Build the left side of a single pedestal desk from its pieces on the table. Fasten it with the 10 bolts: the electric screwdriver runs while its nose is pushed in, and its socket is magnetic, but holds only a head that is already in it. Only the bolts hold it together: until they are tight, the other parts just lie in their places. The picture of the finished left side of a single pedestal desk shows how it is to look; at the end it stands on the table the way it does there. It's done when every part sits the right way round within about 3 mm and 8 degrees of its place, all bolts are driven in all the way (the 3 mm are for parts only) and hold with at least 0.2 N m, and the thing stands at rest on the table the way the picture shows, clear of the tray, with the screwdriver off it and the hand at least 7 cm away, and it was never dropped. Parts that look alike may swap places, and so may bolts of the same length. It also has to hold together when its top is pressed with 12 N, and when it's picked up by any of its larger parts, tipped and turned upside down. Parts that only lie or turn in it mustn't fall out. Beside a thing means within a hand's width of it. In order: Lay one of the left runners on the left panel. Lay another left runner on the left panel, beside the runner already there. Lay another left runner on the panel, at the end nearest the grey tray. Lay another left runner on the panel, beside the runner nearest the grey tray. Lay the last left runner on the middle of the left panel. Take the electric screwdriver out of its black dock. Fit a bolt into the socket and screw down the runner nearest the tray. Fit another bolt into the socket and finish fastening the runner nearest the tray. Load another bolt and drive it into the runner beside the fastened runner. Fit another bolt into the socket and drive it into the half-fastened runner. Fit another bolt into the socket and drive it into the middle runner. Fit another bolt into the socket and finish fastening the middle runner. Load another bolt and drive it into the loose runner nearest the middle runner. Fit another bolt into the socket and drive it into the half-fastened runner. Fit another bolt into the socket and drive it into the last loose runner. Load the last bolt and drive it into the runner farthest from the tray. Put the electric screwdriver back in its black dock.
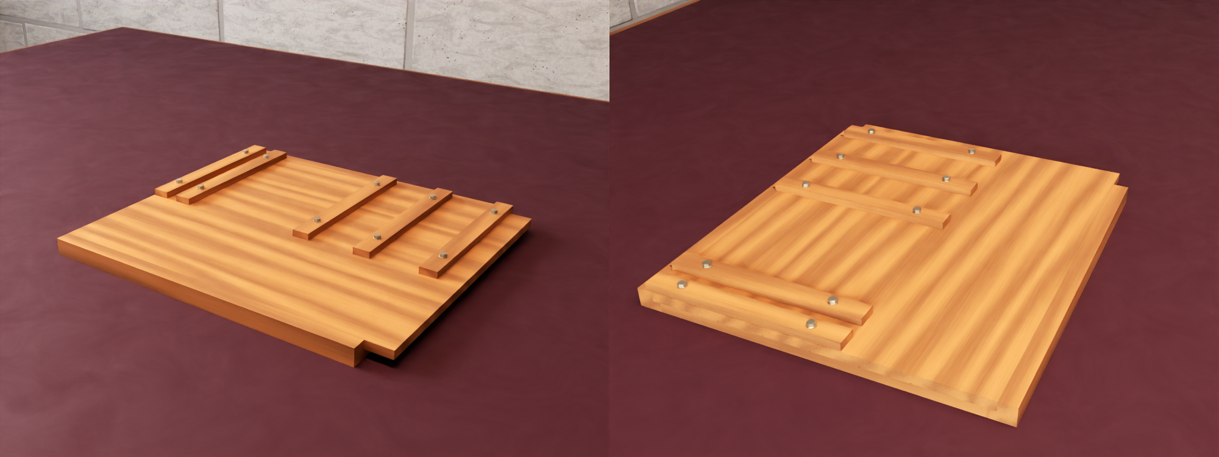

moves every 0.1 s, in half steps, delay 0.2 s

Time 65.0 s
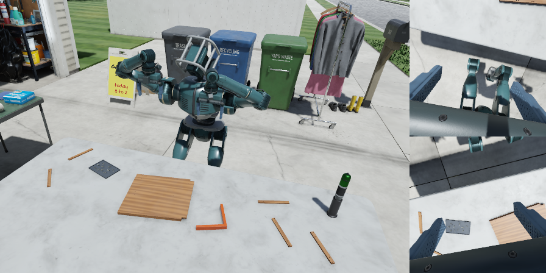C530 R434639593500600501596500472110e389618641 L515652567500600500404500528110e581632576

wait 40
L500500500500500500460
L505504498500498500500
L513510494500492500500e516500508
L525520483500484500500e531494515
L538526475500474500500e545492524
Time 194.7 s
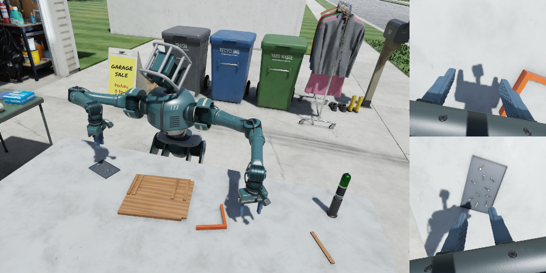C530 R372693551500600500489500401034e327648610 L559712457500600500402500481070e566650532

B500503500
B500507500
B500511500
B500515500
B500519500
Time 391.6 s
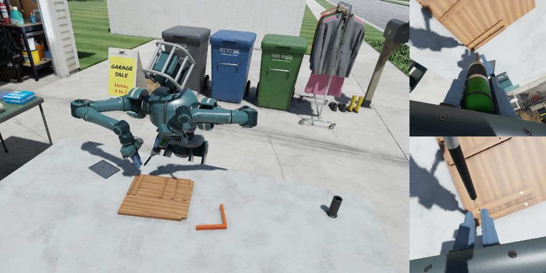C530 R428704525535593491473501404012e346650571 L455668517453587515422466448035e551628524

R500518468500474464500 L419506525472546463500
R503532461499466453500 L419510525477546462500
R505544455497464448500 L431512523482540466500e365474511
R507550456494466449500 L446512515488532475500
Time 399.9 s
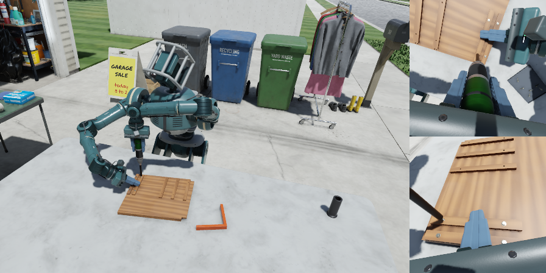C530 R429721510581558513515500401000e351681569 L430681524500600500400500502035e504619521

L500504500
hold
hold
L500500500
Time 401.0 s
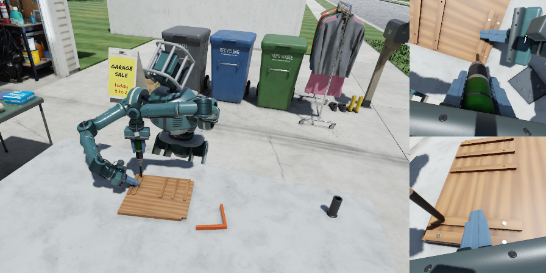C530 R429721510581558513515500401000e351681569 L430683524500600500400500502035e504620521

L498508499
hold
hold
L500508500
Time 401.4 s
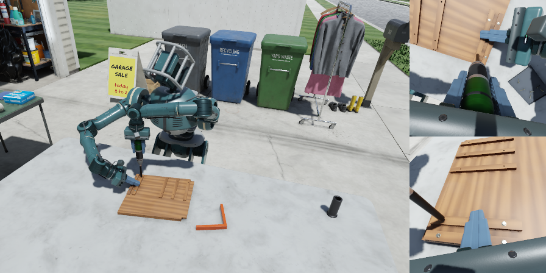C530 R429721510581558513515500401000e351681569 L430683524500600500400500502035e504620521

hold
hold
hold
hold
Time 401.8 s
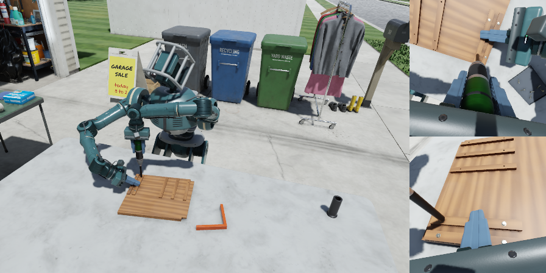C530 R429721510581558513515500401000e351681569 L430684524500600500400500502035e504620521

hold
L500508500
hold
L501508498
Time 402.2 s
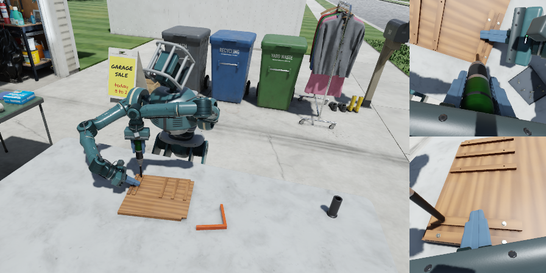C530 R429721510581558513515500401000e351681569 L430684524500600500400500502035e504620521

hold
hold
L500508500
hold
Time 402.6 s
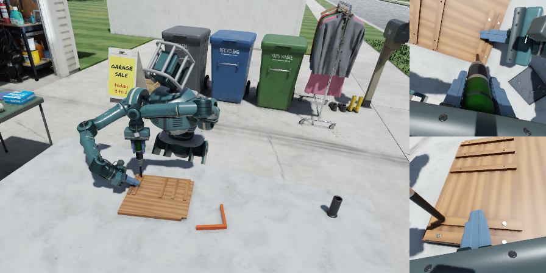C530 R429721510581558513515500401000e351681569 L430684524500600500400500502035e504620521

L501508498
L501508498
hold
hold
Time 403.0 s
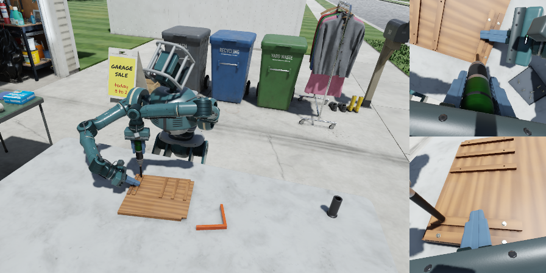C530 R429721510581558513515500401000e351681569 L430684524500600500400500502035e504621521

L500508500
hold
L500510500
hold
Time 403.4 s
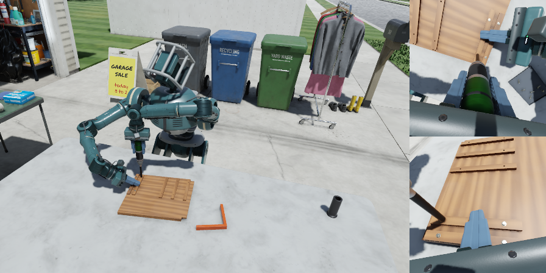C530 R429721510581558513515500401000e351681569 L430684524500600500400500502035e504621521

hold
L501508498
hold
hold
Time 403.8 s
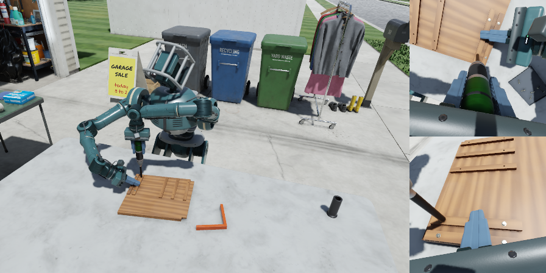C530 R429721510581558513515500401000e351681569 L430684524500600500400500502035e504621521

hold
L500508500
hold
hold
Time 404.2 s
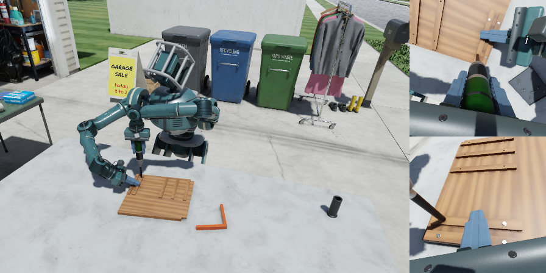C530 R429721510581558513515500401000e351681569 L430685524500600500400500502035e504621521

hold
hold
hold
hold
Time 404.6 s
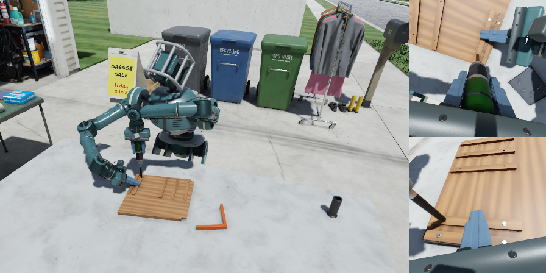C530 R429721510581558513515500401000e351681569 L430685524500600500400500501035e504621521

hold
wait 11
L501504498
L501502498
L500498500
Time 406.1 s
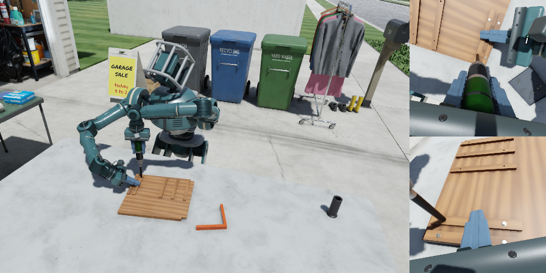C530 R429721510581558513515500401000e351681569 L430685524500600500400500502035e504621521

L500492500
L500486500
L500474500
L502464501
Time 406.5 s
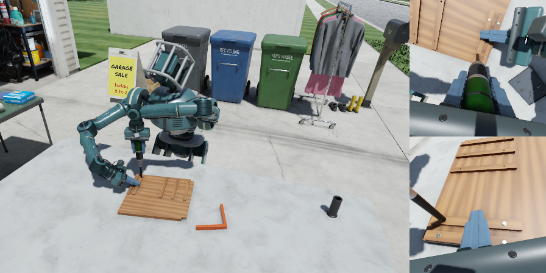C530 R429721510581558513516500401000e351681569 L430684524500600500400500502035e504620521

R499506502 L507462498501504504500
R499498502 L515464494501514511500
R499486502 L525468489502522518500e560500493
R497472503504504501500 L536474489504530525500
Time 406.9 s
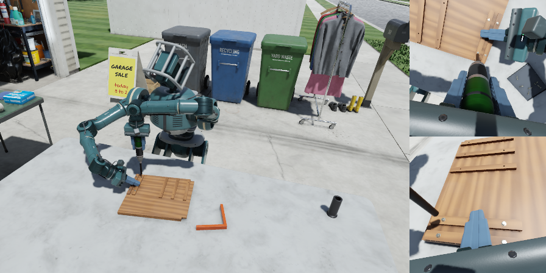C530 R429721510580558513516501401000e351680569 L431677524498600500400498505035e508619521

R494466506509508503500 L547480486502540532500
R488468511520514509500 L559488482499548540500
R481474519531520515514e483460507 L567490478497552546500
R471482528542528519511 L567490478495550545500e630572509
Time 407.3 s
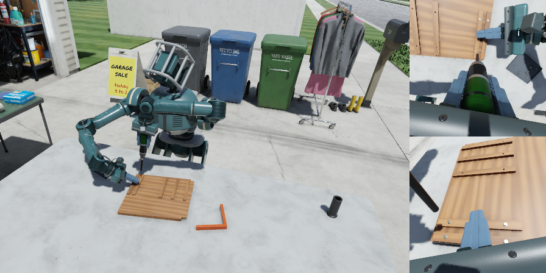C530 R428716511580559513511506401000e349676570 L439672522478597505407477530035e530625518

R466490537551536524500 L562490481493544540500
R461496540554540527500 L548492485493534532500
R459498539552542526500 L534494488495524521500
R462498538550542528500 L517496493495514513500
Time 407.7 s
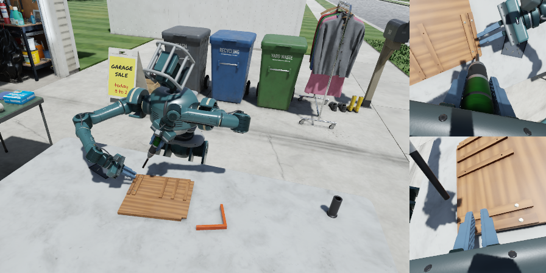C530 R422712518573567516486537408011e344668574 L452670517451586513434454559035e553640521

R466500539547544529500 L507498498
R466500539547546529500
R462500538548548531500 L502498501502500501500
R462498538546550533500
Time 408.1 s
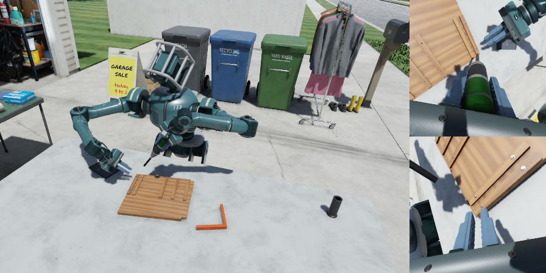C530 R414712526564575519450559437011e340661579 L456670516446583515443450566035e557642522

R462496538544552532500 L500498500
R459496539541554533500e489466526 L500498500499500502500
R459496539540552533500
R462496538538552532500
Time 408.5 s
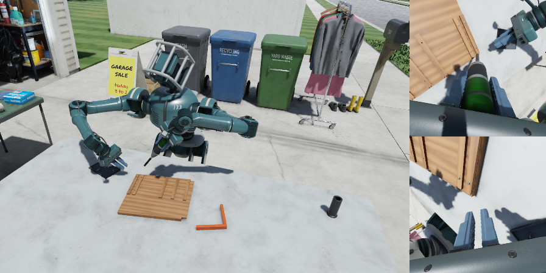C530 R406711534554581523420557482011e337654585 L456670516445582516443450565035e557643522

R462496538535552533500
R459496539533554534500
R459500539530554536500
R460506537526552534500 L499498502
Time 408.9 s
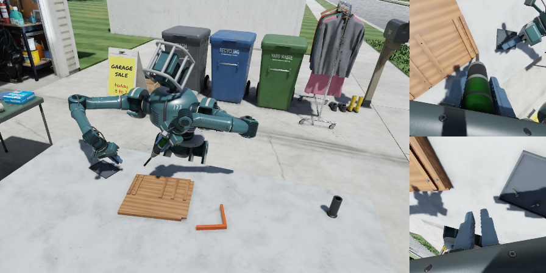C530 R398710542542587526411535529011e335649591 L456670516445582516444450566035e558643523

R462512536524546529500e493486525
R466524533518536523500
R471532530511524517500
R477534524506514508500
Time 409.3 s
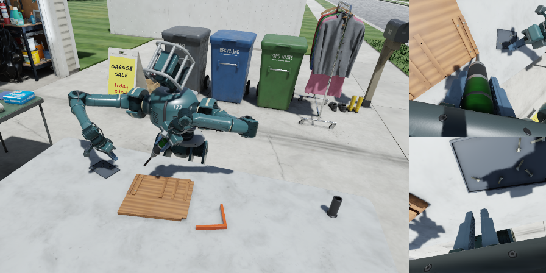C530 R389712549532590529423507564011e333647597 L456670516445582516444450566035e558642522

R483530518503506503500
R488524511
R494518506
R497508503
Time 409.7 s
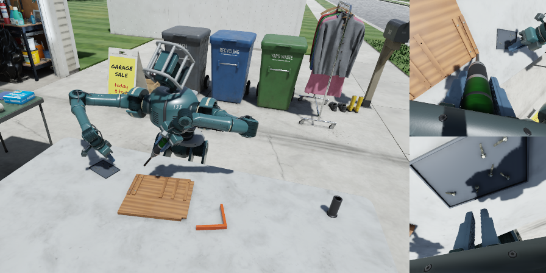C530 R385719554530591530429500571011e332650601 L456670516445582516444450566035e558642522

hold
hold
R500500500
hold
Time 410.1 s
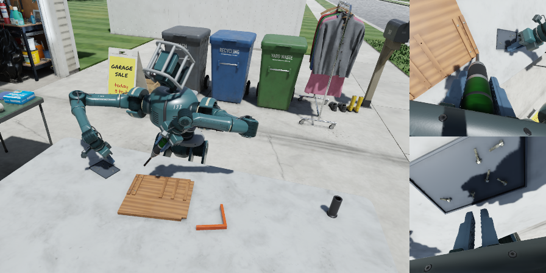C530 R384721555529591530429500570011e332650601 L456670516445582516444450566035e558642522

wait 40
R499504497
R496508494
R496510494
R496510494
R496510494
R496508494
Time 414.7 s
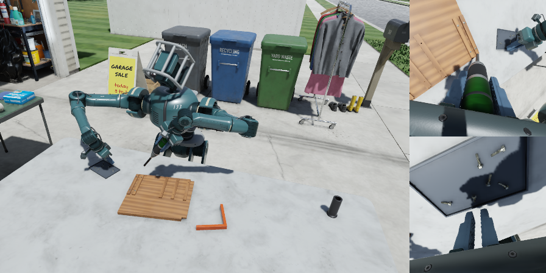C530 R383722554529591530429500570011e332651600 L456670516445582516444450566035e558642522

R498508495
R499508497
R498510499
R500508500
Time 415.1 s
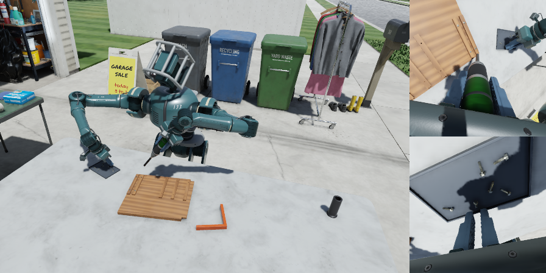C530 R382724552529591530429500570011e332651599 L456670516445582516444450566035e558642522

R500506500
R500506500
hold
R498504499
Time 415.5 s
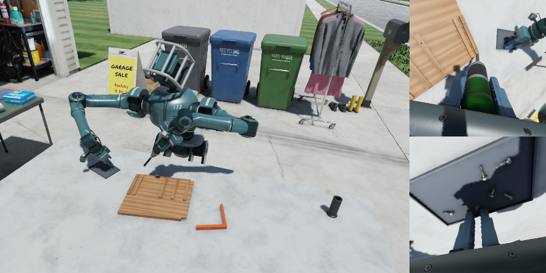C530 R382726552529591530429500570011e332652598 L456670516445582516444450566035e558642522

hold
R500502500
R500500500
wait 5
R500500500500500500489
hold
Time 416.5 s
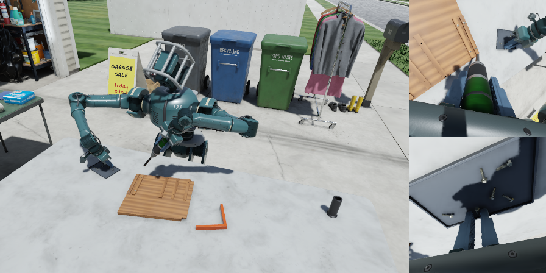C530 R382726552529591530429500570011e332652598 L456670516445582516444450566035e558642522

hold
hold
hold
hold
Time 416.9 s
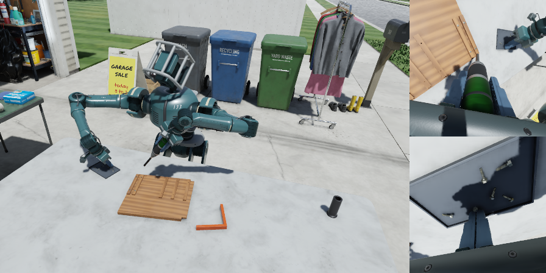C530 R382726552529591530429500570001e332652598 L456670516445582516444450566035e558642522

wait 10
R499498502
R500494500
R503484499498498499500 L500498500
R505476498496494499500
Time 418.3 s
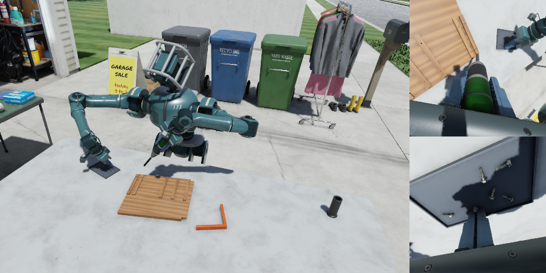C530 R382726552529591530429500570002e332652598 L456670516445582516444450566035e558642522

R511472493493488496500
R518470489490478492500 L501496498
R529472484482466490500
R539476479473454486500
